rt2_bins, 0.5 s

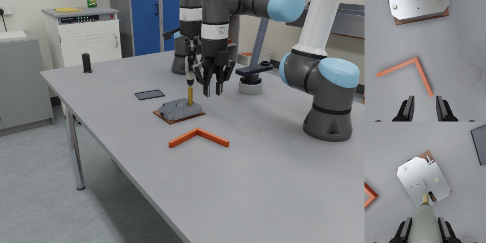R 348 37 190, 1 1 -100, -50 -86 -2, 37. L 408 241 172, 0 0 -100, -98 17 0, 31. Camera 982 944 498, -50 -75 -44, -83 55 -1

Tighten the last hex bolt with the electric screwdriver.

0 128 129 127 128 128 128 175 128 128 128 128 128 128 159
